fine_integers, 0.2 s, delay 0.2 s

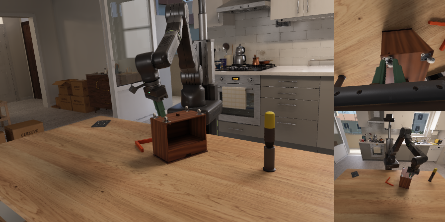R 605 78 224, -23 10 -97, -52 -85 4, 14. Base. Camera 1608 633 503, -86 -45 -23, -45 89 -7
60515,7807,22410,-29709,8401,3843,1406,0,0,0

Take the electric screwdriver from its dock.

60470,8018,22863,-29663,8535,3870,5406,-2,8,0
